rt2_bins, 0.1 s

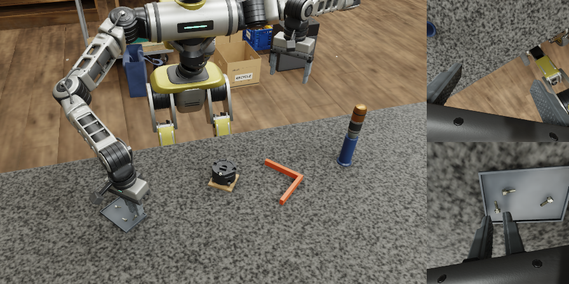R 533 -270 32, -2 12 -99, -70 -71 -7, 15. L 314 249 268, 0 0 -100, -71 -71 0, 96. Base. Camera 1242 -236 842, -74 20 -64, 25 97 1

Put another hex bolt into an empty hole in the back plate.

0 128 128 124 128 128 128 220 128 128 128 128 128 128 33 128 128 128
